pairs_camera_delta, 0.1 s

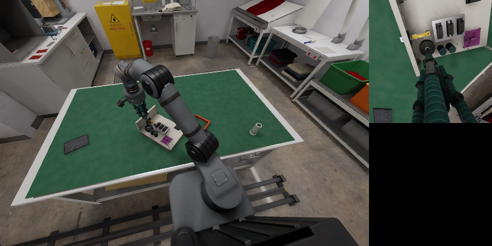R -259 -50 784, 2 61 79, 100 2 -4, 30. Base. Camera 770, 0 -60 -80

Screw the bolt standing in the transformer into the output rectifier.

position x=+0 y=+1 z=+1 rotation rx=+0.0 ry=-0.1 rz=+0.0 grip=-29 | base forward=+0 left=+0 turn_left=+0.0
